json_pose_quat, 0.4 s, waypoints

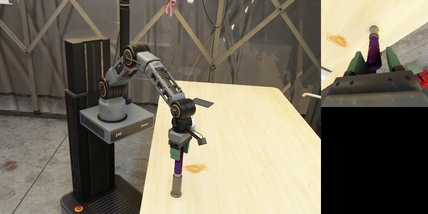R 603 -58 965, 2 0 -100, 23 -97 1, 56. Base. Camera 1265 -820 1613, -65 63 -41, 68 73 5
{"arm": {"position": [0.603, -0.058, 0.965], "rotation": [0.003, 0.993, 0.117, 0.008], "gripper": 0.056}, "base": [0.000, 0.000, 0.000]}

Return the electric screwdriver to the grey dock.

{"arm": {"position": [0.602, -0.058, 1.004]}}
